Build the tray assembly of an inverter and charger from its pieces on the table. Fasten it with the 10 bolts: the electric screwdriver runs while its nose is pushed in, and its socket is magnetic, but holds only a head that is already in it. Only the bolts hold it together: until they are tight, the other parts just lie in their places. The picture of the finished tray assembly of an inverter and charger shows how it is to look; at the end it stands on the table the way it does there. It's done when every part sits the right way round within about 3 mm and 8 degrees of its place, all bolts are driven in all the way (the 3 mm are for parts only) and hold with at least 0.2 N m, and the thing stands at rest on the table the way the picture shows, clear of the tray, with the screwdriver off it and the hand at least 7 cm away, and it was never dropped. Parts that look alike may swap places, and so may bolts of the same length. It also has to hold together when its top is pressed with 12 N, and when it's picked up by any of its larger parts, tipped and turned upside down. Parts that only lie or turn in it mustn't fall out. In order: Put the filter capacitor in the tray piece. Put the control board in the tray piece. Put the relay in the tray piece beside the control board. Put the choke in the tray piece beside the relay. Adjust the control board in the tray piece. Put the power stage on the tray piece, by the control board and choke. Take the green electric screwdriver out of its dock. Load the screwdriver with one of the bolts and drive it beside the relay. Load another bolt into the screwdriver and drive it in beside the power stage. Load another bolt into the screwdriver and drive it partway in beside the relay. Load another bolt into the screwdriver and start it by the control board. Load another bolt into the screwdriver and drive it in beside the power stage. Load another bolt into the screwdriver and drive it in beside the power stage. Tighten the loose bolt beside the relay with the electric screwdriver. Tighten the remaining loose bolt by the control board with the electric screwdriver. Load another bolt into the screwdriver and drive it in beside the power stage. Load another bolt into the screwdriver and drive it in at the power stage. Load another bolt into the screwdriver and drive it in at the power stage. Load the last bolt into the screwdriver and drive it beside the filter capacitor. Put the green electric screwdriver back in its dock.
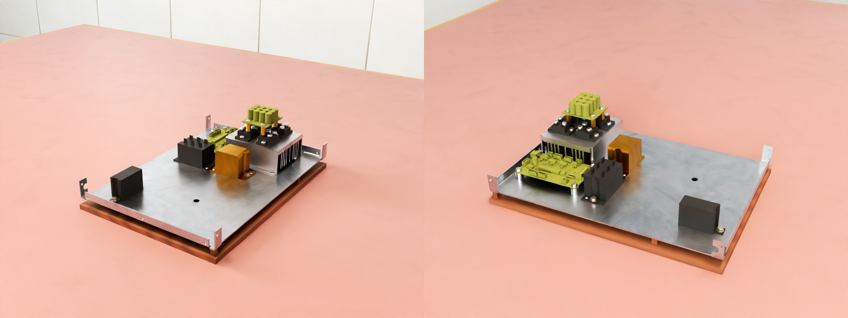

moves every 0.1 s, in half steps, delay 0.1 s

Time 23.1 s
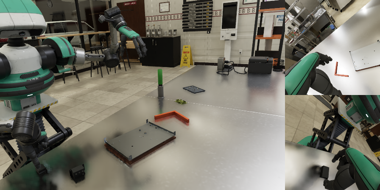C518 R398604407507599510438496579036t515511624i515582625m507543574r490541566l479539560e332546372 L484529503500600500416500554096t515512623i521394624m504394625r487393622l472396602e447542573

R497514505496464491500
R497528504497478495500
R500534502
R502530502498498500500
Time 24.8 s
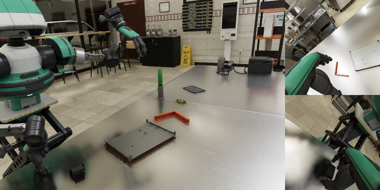C518 R398613408509599509428500569031t515514624i515579625m507543574r490541566l479539560e335549374 L484529503500600500416500554096t515512623i521394624m504394625r487393622l472396602e447541573

Rt500504500i500495500
Rt500504500i500496500
Rt500504500i500496500
Rt500504500i500496500
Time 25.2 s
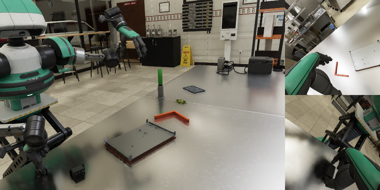C518 R398613408509599509428500569024t515519624i515573625m507543574r490541566l479539560e335549374 L484529503500600500416500554096t515512623i521394624m504394625r487393622l472396602e447541573

Rt500504500i500496500
Rt500504500i500496500
Rt500504500i500496500
Rt499500500i500496500
Rt500505499i501496499l500500499
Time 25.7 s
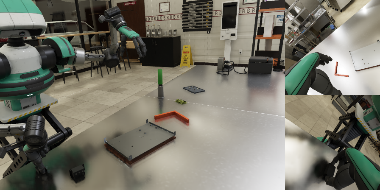C518 R398613408509599509428500569019t515522625i515570625m507543574r490541566l479539560e335549374 L484529503500600500416500554096t515512623i521394624m504394625r487393622l472396602e447541573

Rt501512497i502490497m500500497r500500497l500500498
Rt502519496i502485496l501500497
Rt501517496m500500497r500500497
Ri501484496m500500497r500500497l501501497
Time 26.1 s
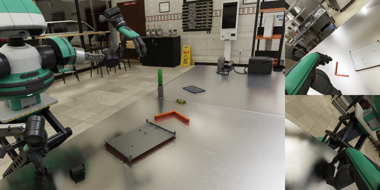C518 R398613408509599509428500569015t516525624i516569625m507543572r490540563l479539557e335549374 L484529503500600500416500554096t515512623i521394624m504394625r487393622l472396602e447541573

Ri502484496m500500497
Rm500500497r500500497l500500498
Rm500500497r500500497l500500498
Rm500500497l500500498
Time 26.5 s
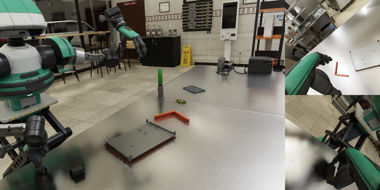C518 R398613408509599509428500569015t515525624i516568625m507543567r491540559l479539554e335549374 L484529503500600500416500554096t515512623i521394624m504394625r487393622l472396602e447541573

Rm500500497r499501498l500501498 Li498500500m500513500r500505501
Rm500500497r499501498 Li496500500m500539491r500528499l501515506
Rm500501498l500501499 Li495500500m501556468r501560478l505546502
Rt502515496r500501499l500501499 Lm502545454r502557452l507562477
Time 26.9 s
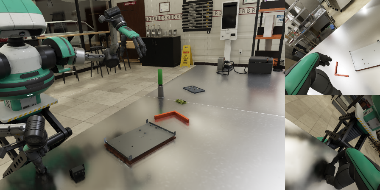C518 R398613408509599509428500569016t515525624i516568625m507544564r490541557l479541552e335549374 L484529503500600500416500554082t515512623i517394624m504436613r485429618l473417609e447541573

Rm500501499 Li498500500m502521461r505531448l506545453
Rr500502499l500501499 Ll503516461
Ll500500480
Ll501500496
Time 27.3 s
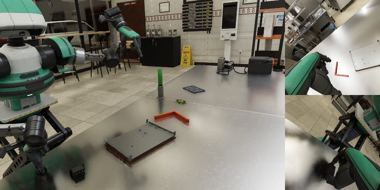C518 R398613408509599509428500569016t516525624i516568625m507545563r490543556l478542551e335549374 L484529503500600500416500554072t515512623i515395624m506457575r490459567l478461563e447541573

Ll501500497
hold
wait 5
R500496500 L499502494498502500500t500497501i500503501
R500492500 L499506485494506499500t500491503i500509503m500500498r500500498l500500498e494500507
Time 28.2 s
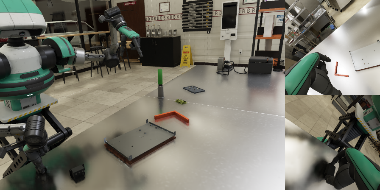C518 R398612408509599509428500569016t516525624i516568625m507545563r490543556l478542551e335549374 L484529503500600500416500554071t515512623i515395624m506457575r490460566l479461560e447542573

R502478500502502500500 L496514469490516498500t500481504i500518504m500500497r500500497l500500497e488498520
R504462499504506501500 L494526450485524495500t501466503i501533503m500500497r500500497l501500497e485500525
R510442500506516501500 L492536431479532494500t501471501i501528501m500500497r500500497l501499497
R520426502508524502500 L490544418473538491500t501474498i501525498m500500497r500500497
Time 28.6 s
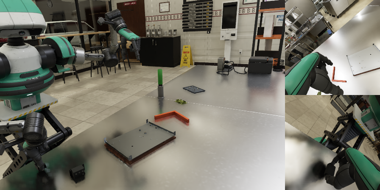C518 R399605408509599511432498573016t516525624i516568625m507545563r490543556l478542551e334547373 L483534493502599490426508566023t516480627i516427628m506457571r491460563l479461556e445543576

R534416505511534504500 L489544412470540488500t499509497i499489497m500500503r500500502l500500502
R545416509515542507500e511480496 L491544413470540488500t499514498i499485498m500500502r500501503l500500502
R555420509519548508500 L489544412470540486500t499498499i499502499m500500502
R564428509521554508500 L489546412471538482500t500497499i500505499m500500502r499500502l500500502
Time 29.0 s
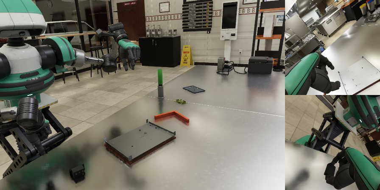C518 R406590409508598517451490587016t516525624i516568625m507545563r490543556l478542551e336543372 L482542476505596472446526580031t515485625i515421626m506457572r491460564l479461558e443554572

R571440510522556511500 L489546412471538480500t501486498i501512498m500500501r499499501l500500501
R579448514522558513500 L490544410472538478500t500497499i500502499m500500502r500499501l500500501
R583456515522558515500e529496506 L490546408472536476500
R585462515523558517500 L490546406473534474500i499499501
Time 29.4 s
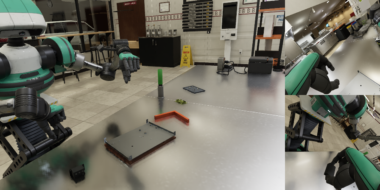C518 R421577413509596528491473596016t516525624i516568625m507545563r490543556l478542551e342543373 L480551457508588453474548584014t516473624i516432625m507457574r490460566l479460559e441566563

R587468516523556519500 L489544412475532474500
R587474516523556519500 L490542420477528475500
R587478514520556520500 L494532438482522480500
R587484514522556523500e527496508 L496522458487514485500
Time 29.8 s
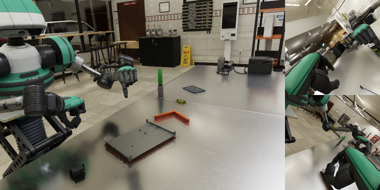C518 R439570416508591540533460585016t516525624i516568625m507545563r490543556l478542551e349543376 L478560439510577437502563577016t515475624i515431626m507457574r490460566l479460559e438574552

R585488513522556525500 L496510479
R585492513522554525500 L497504493496502497500
R583494513521554527500
R583498515521552529500
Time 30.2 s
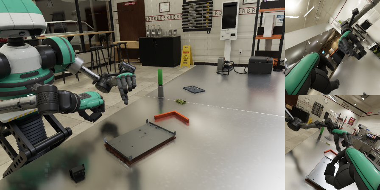C518 R457568420508586551569458559016t516525624i516568625m507545563r490543556l478542551e356542378 L478562435511574433509566574016t515475624i515431626m507457574r490460566l479460559e438576550

R581502514520552531500 L500498500
R577506514520552533500e540474516
R565510511520548531500
R551510510517540528500
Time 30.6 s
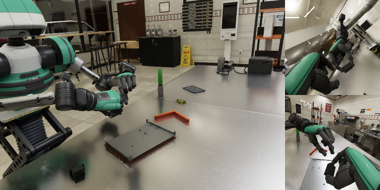C518 R475568423509578561595474519016t516525624i516568625m507545563r490543556l478542551e364538382 L478561435511573433508566574016t515475624i515431626m507457574r490460566l479460559e438576550

R533512507514532523500
R520508502509522516500
R510506500505512507500
hold
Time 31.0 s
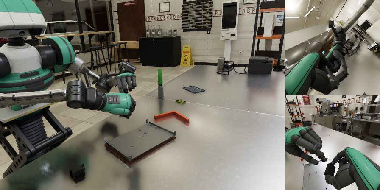C518 R480569425510575566599485502016t516525624i516568625m507545563r490543556l478542551e368536384 L478561435511574433508566574016t515475624i515431626m507457574r490460566l479460559e438576550

hold
R500500500498500500500
hold
hold
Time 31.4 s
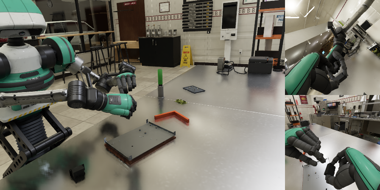C518 R480569425510575565599485501016t516525624i516568625m507545563r490543556l478542551e368535384 L478561435511574433508566574016t515475624i515431626m507457574r490460566l479460559e438576550

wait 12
Ri502484495
hold
Rt501514497
L501502496500496502500
L502506492501494506500
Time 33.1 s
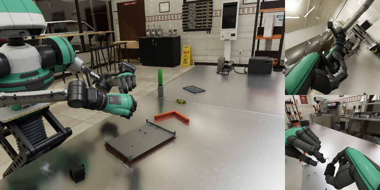C518 R480569425510575565599485502016t516525624i516568625m507545563r490543556l478542551e368535384 L478561434511573433508566574016t515475624i515431626m507457574r490460566l479460559e438576550

Rt501516496 L503514486502492509500
L504520480502490509500
Ri502485496 L505524476501494506500
L504522478
